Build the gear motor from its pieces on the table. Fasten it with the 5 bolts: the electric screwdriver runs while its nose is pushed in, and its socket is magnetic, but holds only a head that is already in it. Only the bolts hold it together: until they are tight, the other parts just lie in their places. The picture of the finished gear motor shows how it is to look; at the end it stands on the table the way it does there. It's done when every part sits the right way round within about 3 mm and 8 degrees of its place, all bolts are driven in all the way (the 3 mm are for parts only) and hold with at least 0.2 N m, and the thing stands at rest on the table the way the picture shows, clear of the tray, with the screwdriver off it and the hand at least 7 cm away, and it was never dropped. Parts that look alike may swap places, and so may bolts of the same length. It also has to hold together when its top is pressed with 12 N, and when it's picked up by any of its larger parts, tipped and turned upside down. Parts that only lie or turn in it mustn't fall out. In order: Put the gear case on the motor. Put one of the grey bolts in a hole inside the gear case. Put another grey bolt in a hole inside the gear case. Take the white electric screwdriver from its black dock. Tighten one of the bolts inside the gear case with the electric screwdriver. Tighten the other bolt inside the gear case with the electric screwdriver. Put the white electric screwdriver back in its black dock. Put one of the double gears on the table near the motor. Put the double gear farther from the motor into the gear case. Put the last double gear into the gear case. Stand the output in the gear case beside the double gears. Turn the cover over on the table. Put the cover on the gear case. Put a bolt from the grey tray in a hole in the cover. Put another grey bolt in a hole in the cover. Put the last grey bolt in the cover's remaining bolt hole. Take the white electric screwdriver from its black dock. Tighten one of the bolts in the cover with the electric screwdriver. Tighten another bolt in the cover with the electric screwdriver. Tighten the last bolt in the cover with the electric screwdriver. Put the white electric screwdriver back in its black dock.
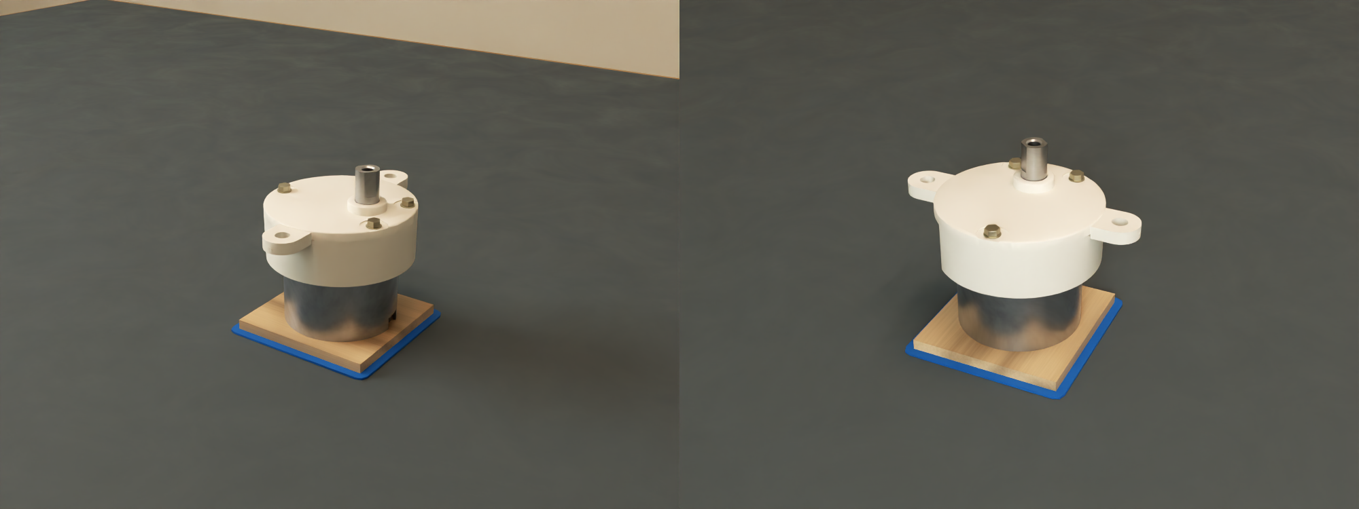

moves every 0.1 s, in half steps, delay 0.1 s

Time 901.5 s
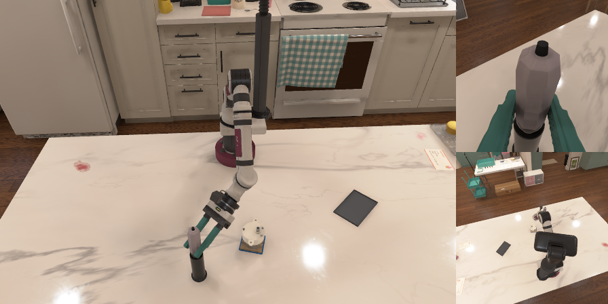C540 R468708389438551440430500572033

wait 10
R500496500
R500490500
R502464499
R503438500
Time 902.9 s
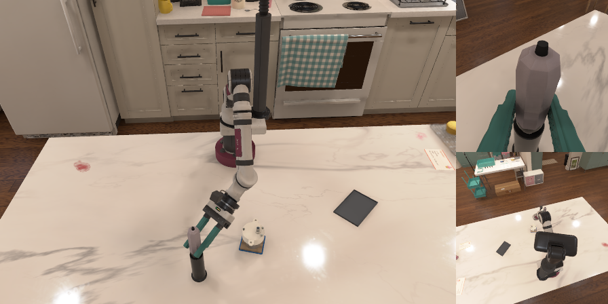C540 R468707389438551440430500572033

R503416500
R502408499
R500406497
R497410497
